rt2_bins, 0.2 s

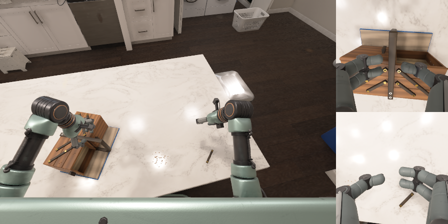R 486 -180 157, 32 26 -91, 19 -96 -20, 23, tips 0 -21 129, 12 19 131, -12 20 131. L 399 360 180, 6 -1 -100, -98 18 -7, 29, tips 0 24 129, 12 -23 130, -12 -23 130. Base. Head 0 56. Camera 124 1 785, 56 0 -83, 0 -100 0

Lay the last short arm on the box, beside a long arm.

0 102 115 110 121 151 93 209 128 128 128 128 128 128 128 128 128 128 128 128 128 128 128 195 128 128 128 128 128 128 128 128 128 128 128 128 128 128
